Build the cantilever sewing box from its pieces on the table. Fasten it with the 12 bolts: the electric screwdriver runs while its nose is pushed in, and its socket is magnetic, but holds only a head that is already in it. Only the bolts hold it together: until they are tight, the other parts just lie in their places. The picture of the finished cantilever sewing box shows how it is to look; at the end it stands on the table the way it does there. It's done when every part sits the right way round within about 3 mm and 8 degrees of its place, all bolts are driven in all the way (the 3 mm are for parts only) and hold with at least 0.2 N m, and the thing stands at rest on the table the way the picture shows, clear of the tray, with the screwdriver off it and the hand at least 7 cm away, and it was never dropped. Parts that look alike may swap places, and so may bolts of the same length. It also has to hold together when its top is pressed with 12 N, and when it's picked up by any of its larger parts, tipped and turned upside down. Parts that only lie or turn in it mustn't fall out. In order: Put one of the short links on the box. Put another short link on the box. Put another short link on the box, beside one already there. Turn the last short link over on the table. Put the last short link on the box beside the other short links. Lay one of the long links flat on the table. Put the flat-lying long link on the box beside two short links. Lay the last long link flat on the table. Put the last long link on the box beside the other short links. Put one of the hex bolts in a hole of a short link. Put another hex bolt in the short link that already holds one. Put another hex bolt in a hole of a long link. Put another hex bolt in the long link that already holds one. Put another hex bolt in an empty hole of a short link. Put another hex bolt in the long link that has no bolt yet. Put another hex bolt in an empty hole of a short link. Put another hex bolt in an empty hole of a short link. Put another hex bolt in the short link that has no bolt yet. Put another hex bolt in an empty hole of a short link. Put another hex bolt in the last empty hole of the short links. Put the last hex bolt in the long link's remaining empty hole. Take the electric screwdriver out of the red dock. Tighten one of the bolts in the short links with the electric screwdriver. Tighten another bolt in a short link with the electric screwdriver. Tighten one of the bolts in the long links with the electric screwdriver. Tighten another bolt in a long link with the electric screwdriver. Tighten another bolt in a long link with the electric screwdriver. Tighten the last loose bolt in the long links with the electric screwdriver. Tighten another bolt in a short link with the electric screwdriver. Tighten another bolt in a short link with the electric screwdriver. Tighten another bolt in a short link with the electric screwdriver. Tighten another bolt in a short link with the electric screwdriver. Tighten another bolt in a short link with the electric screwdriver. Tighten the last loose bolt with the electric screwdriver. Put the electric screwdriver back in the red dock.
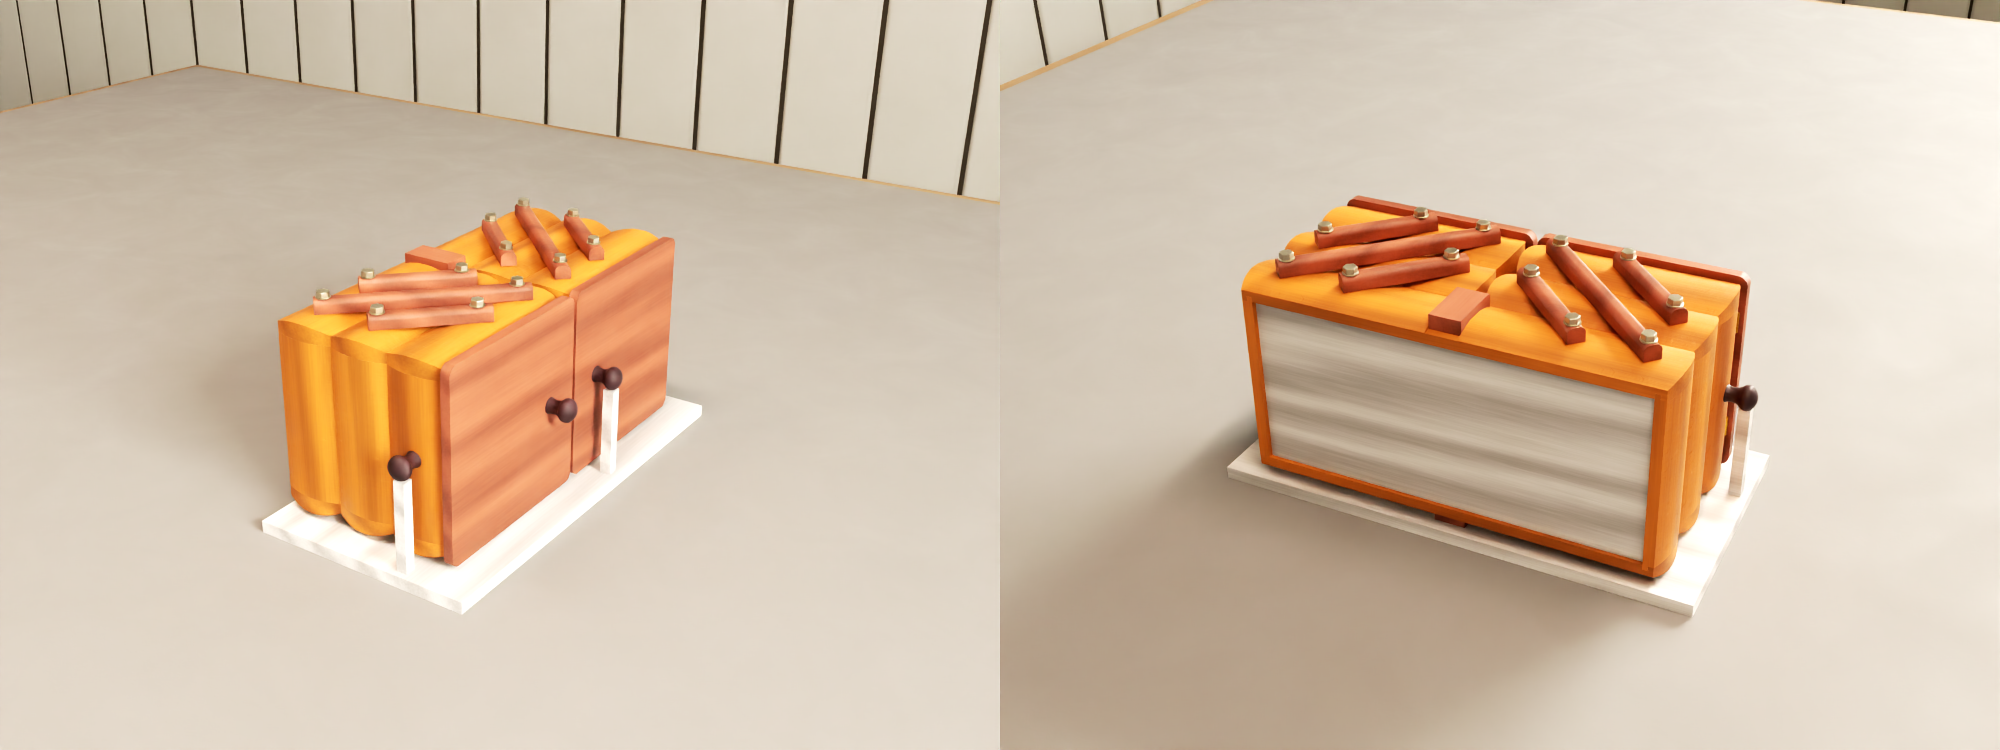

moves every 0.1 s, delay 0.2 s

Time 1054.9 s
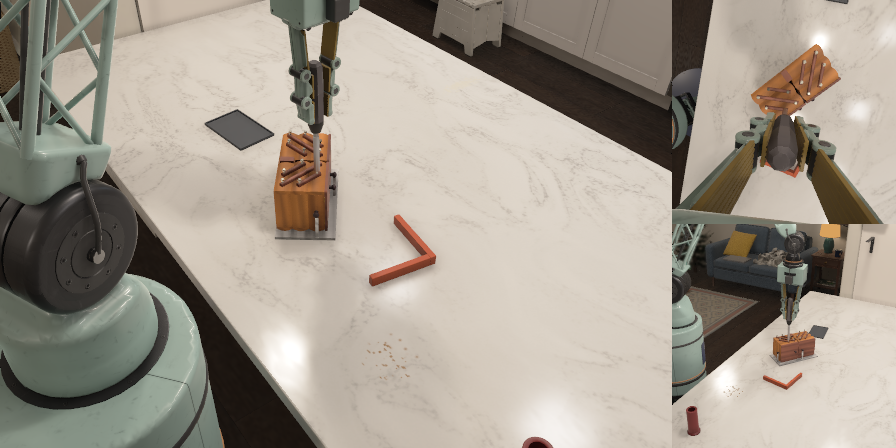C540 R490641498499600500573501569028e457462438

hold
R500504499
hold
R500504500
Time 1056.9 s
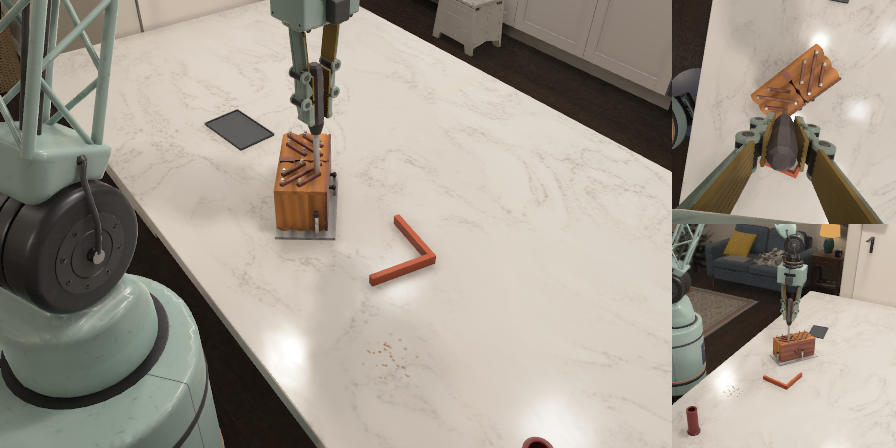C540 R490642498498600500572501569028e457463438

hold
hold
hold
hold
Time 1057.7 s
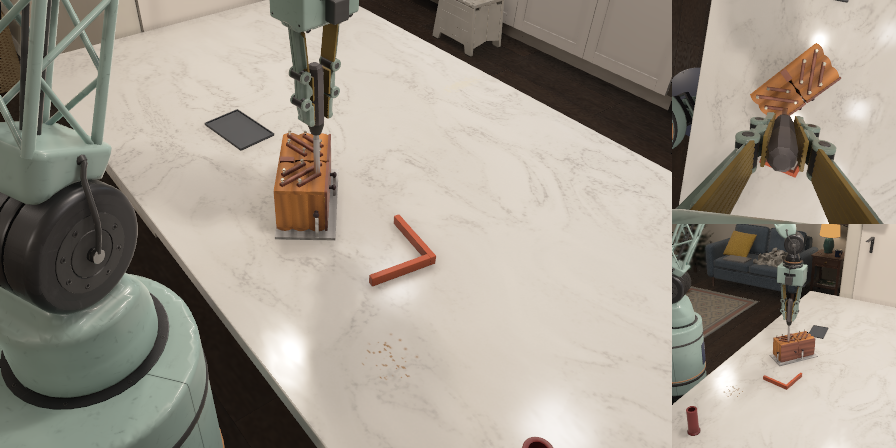C540 R490642498499600500573501569028e457463438

hold
hold
hold
hold
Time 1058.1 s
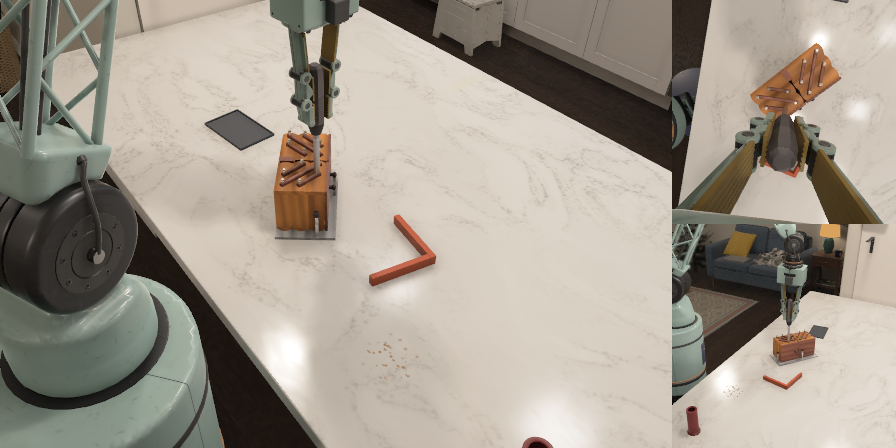C540 R490642498499600500573501569028e457463438

R500502500
hold
hold
hold
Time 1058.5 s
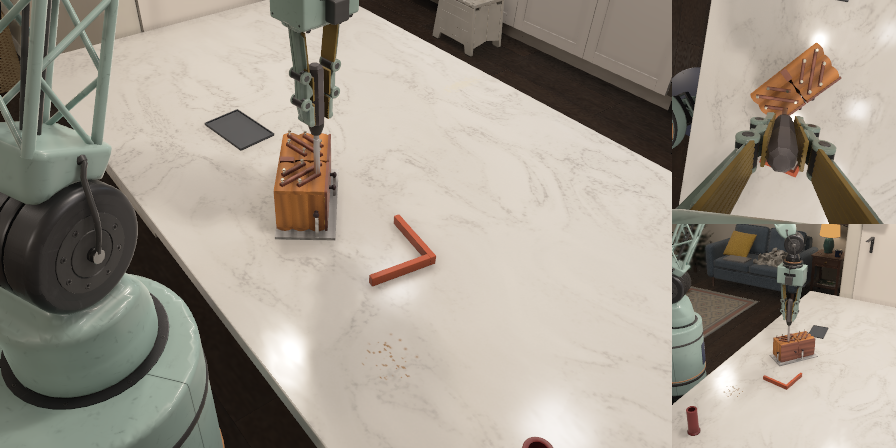C540 R490642498499600500573501569028e457463439

hold
hold
hold
hold
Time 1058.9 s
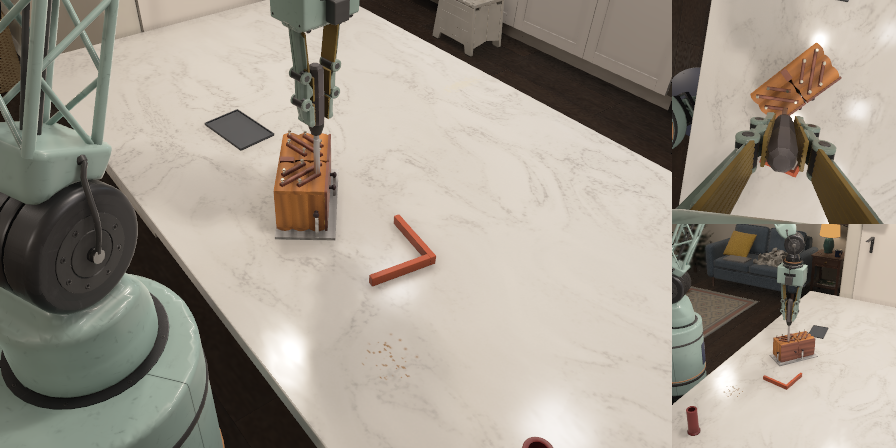C540 R490642498499600500573501569028e457463439

hold
hold
hold
hold
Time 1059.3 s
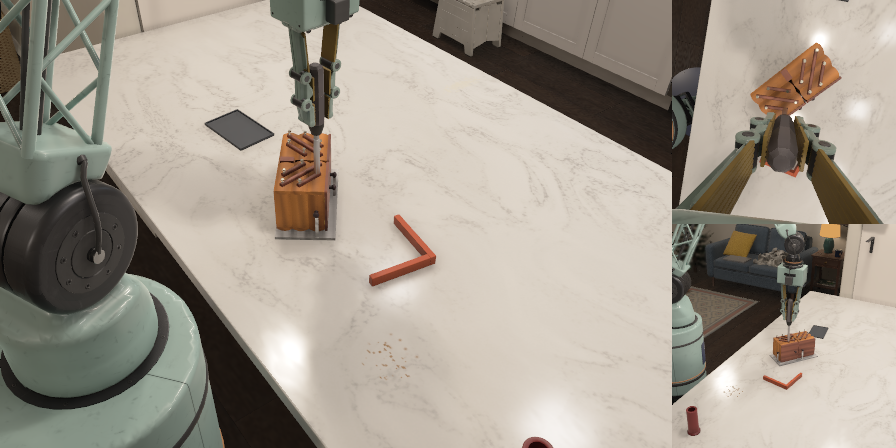C540 R490642498499600500573501569028e457463439

hold
hold
hold
hold
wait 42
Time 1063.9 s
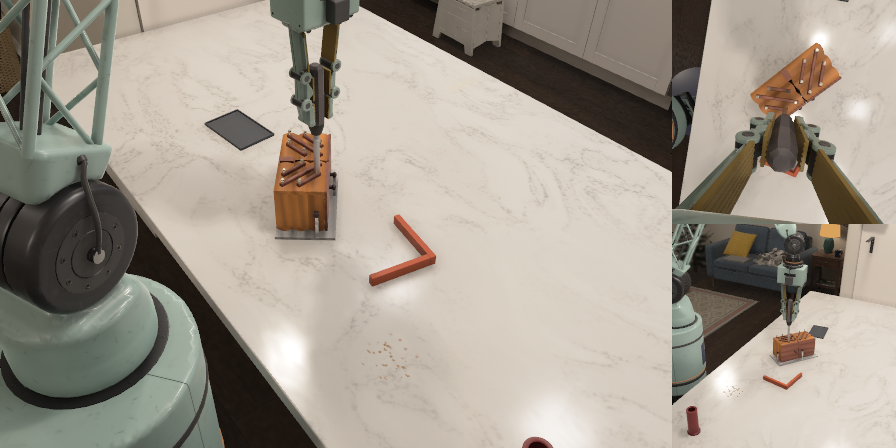C540 R490642498499600500573501569028e457463439

hold
hold
hold
hold
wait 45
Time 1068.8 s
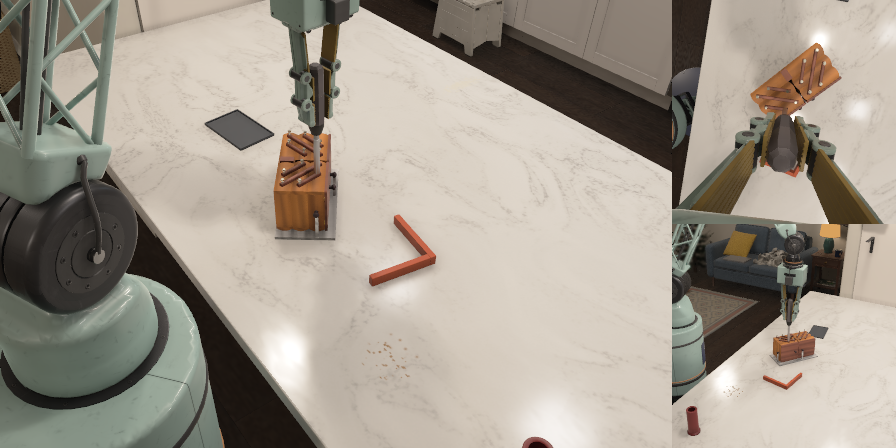C540 R490642498499600500573501569028e457463439

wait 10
R500503500
hold
R501503500
R500503500
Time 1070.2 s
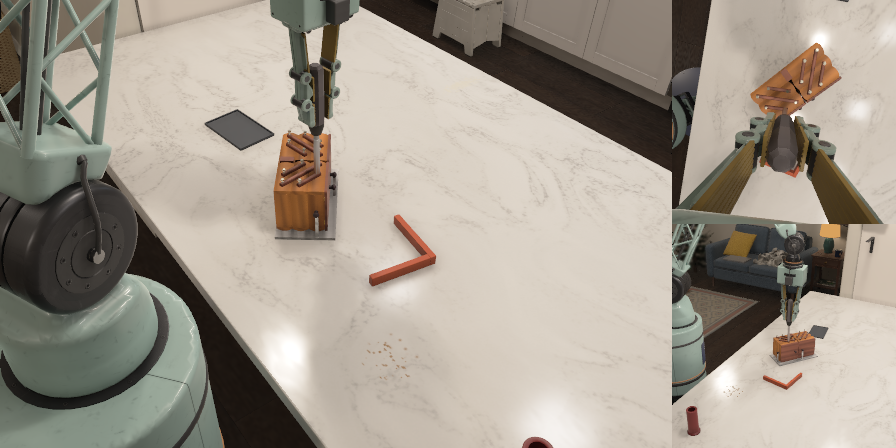C540 R490642498499600500573501569028e458463439

hold
R500503500
hold
R500503499
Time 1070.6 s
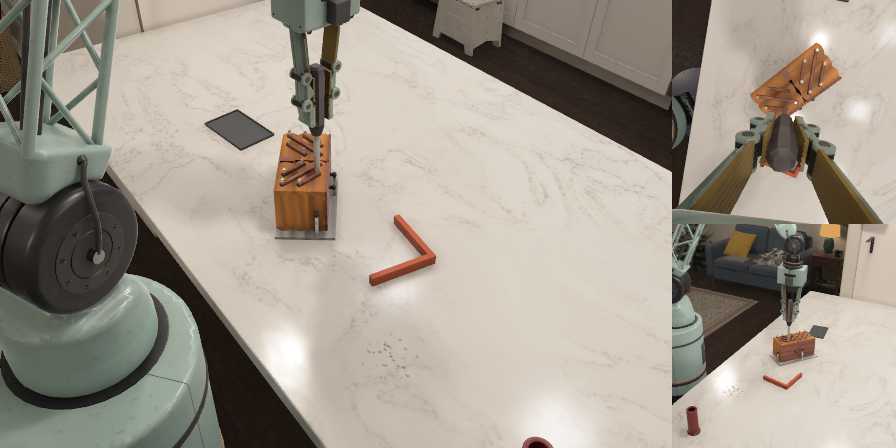C540 R490643498499600500572501569028e458463439

hold
R500504499
hold
hold
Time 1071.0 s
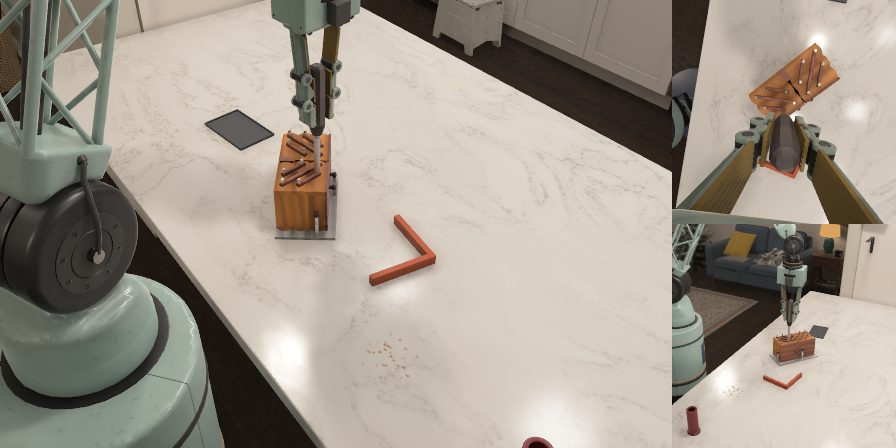C540 R490643498499600501573500569029e458463438

R499503499
hold
hold
hold
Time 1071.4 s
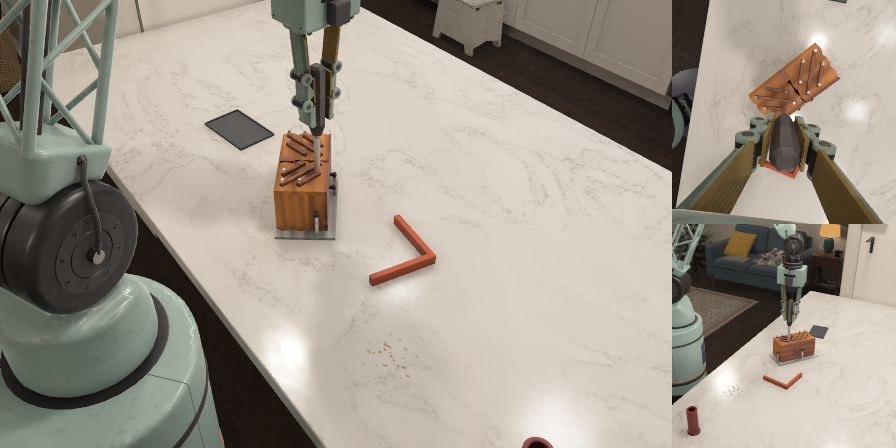C540 R490643498499600501573500569029e458463439

hold
hold
hold
hold
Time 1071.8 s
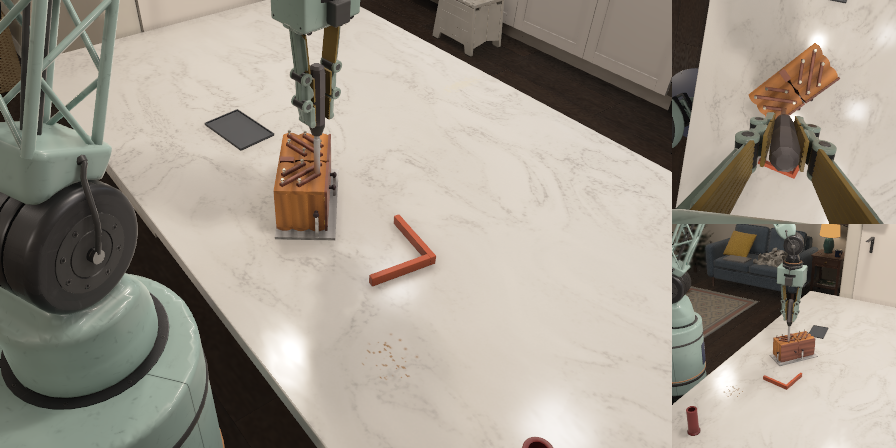C540 R490643498499600501573500569029e458463439

hold
hold
hold
hold
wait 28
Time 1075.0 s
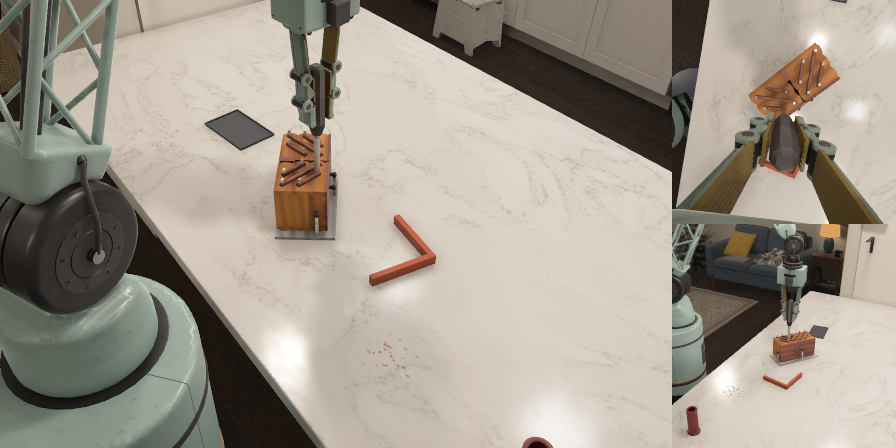C540 R490643498499600501573500569029e458463439

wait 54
R499502499499499500500
R499500499499498500500
R499499499499497501500
R500499498499497501500
R500499498499498501500
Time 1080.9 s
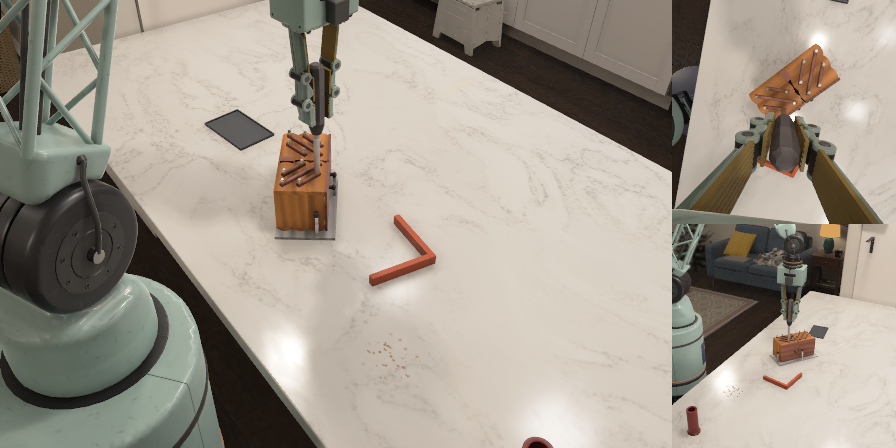C540 R490642498500600501571500570029e457462438

hold
R499497499
R499496499
R500495500
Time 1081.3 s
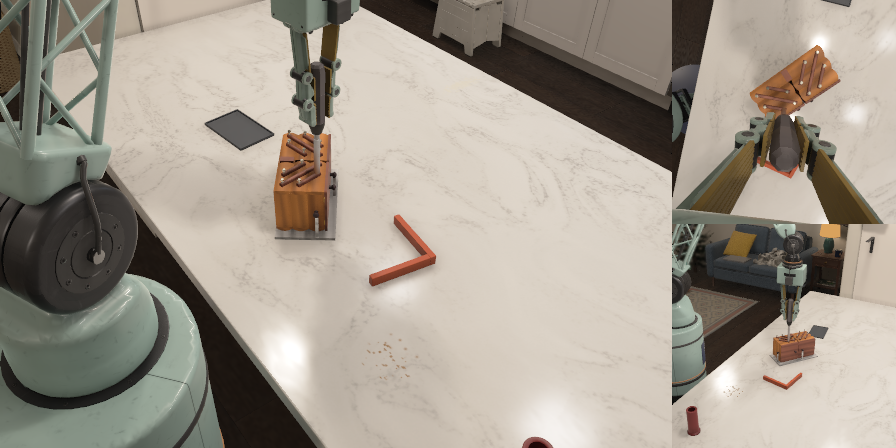C540 R490642497499600501570500572029e457462438

hold
R500498500
hold
hold
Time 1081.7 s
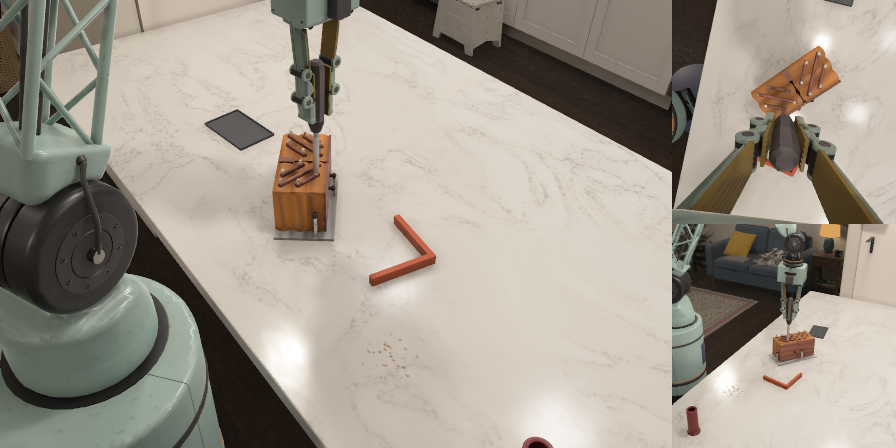C540 R490641497499600500569501572029e457462437

hold
hold
hold
hold
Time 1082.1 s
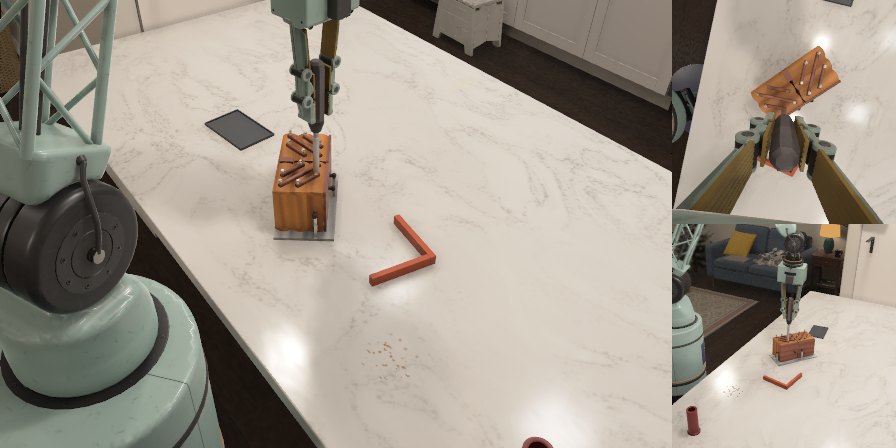C540 R490641497499600500570501572029e457462437

hold
hold
hold
hold
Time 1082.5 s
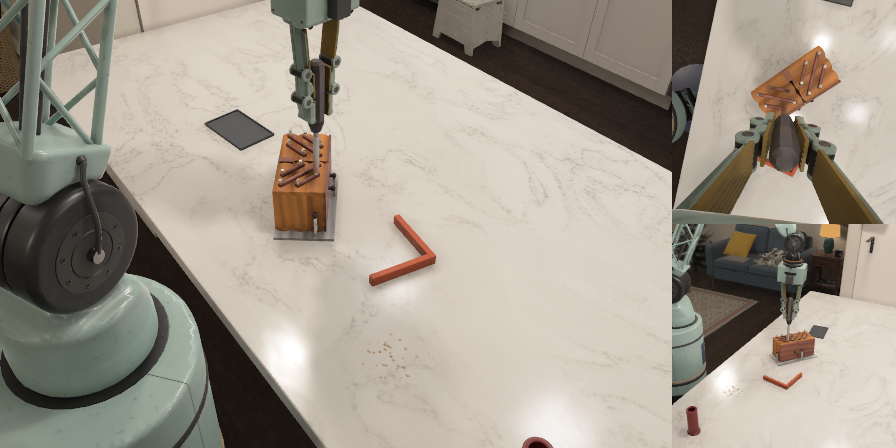C540 R490641497499600500570501572029e457462437

hold
hold
hold
hold
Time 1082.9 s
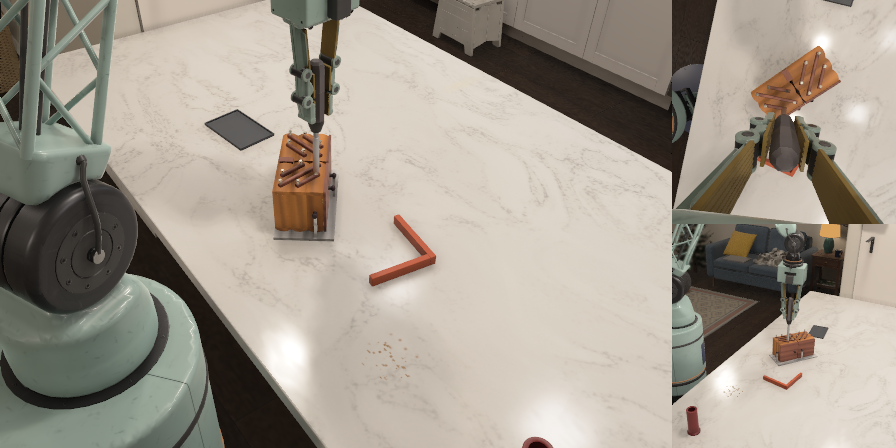C540 R490641497499600500570501572029e457462437

hold
hold
hold
hold
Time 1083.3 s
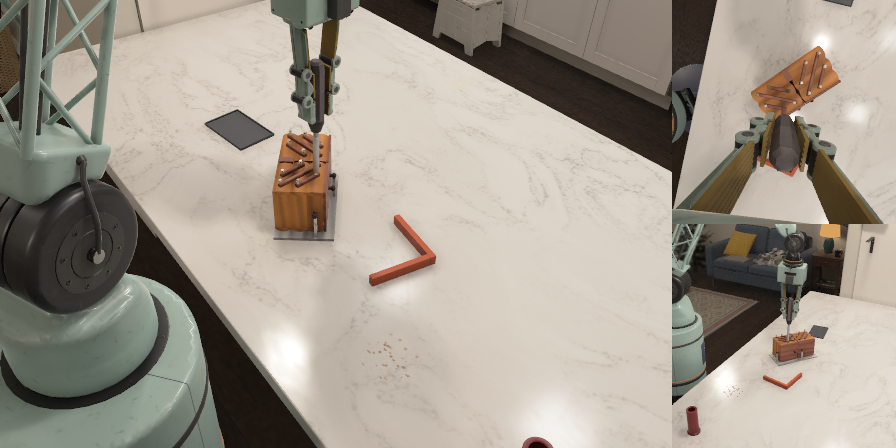C540 R490641497499600500570501572029e457462437

hold
hold
hold
hold
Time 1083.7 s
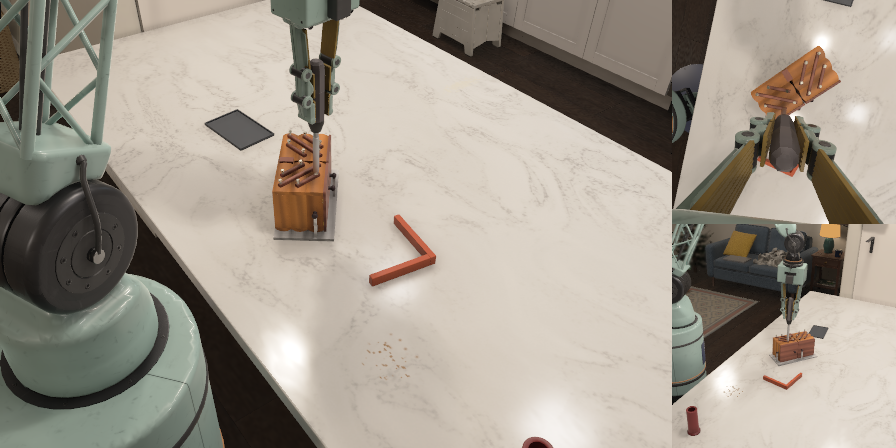C540 R490641497499600500570501572029e457462437

hold
hold
hold
hold
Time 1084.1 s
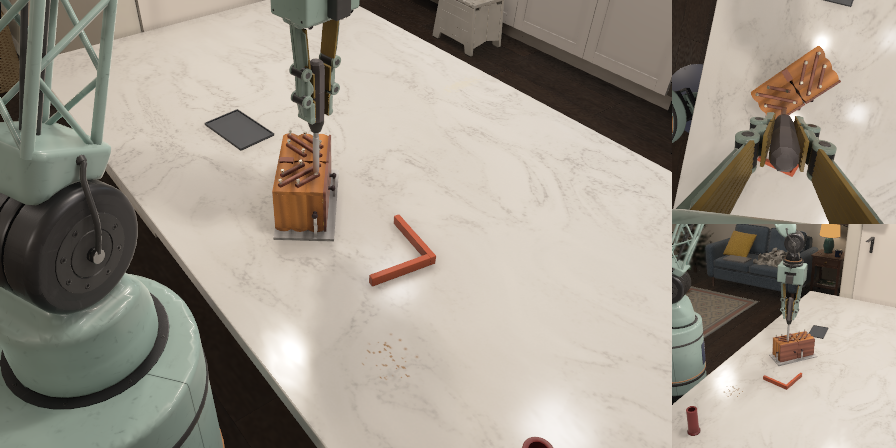C540 R490641497499600500570501572029e457462437

hold
hold
hold
hold
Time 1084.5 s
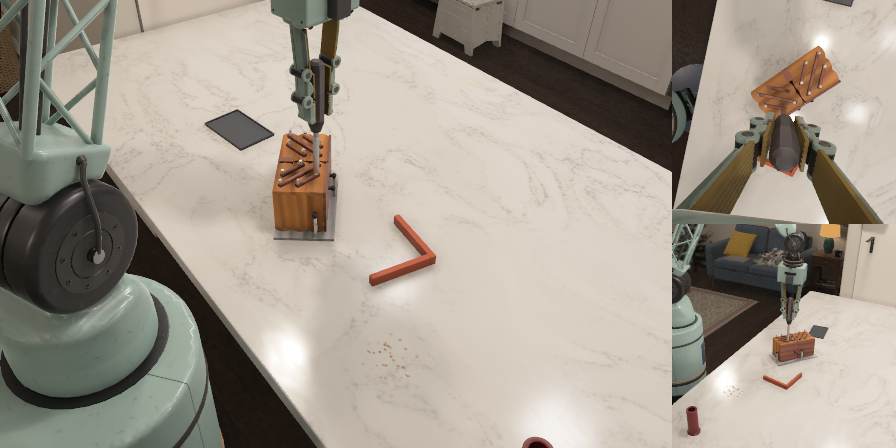C540 R490641497499600500570501572029e457462437

hold
hold
hold
hold
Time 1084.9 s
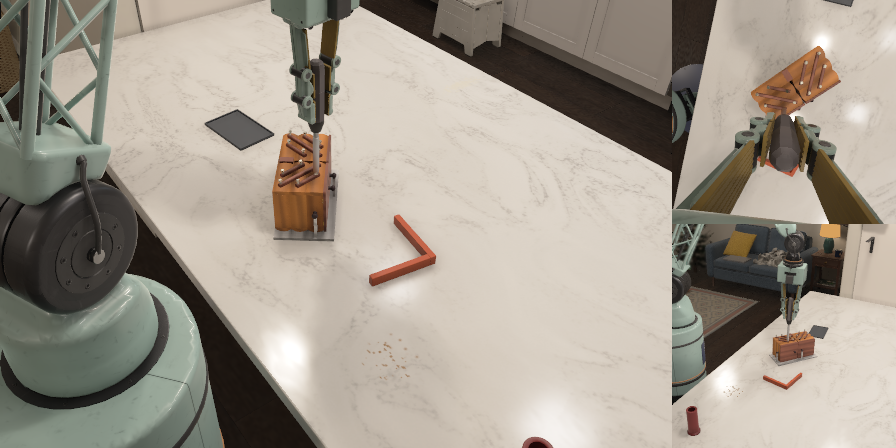C540 R490641497499600500570501572029e457462437

hold
hold
hold
hold
